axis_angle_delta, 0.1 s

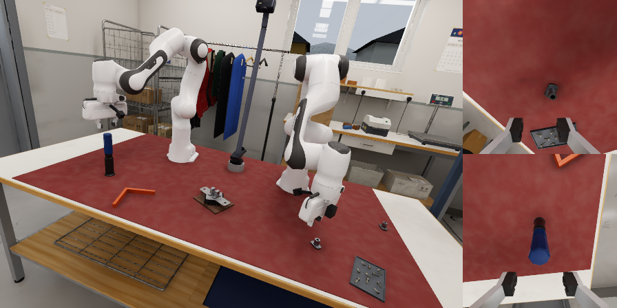R 450 -533 262, 0 0 -100, 99 -14 0, 56. L 510 441 117, -1 0 -100, -85 53 0, 40. Camera 1262 304 576, -90 -25 -35, -31 94 13

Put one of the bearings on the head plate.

right position: 0.0 0.0 0.0
left position: -1.2 2.6 -1.2; rotation: 0.46 -0.85 -0.27 0.5
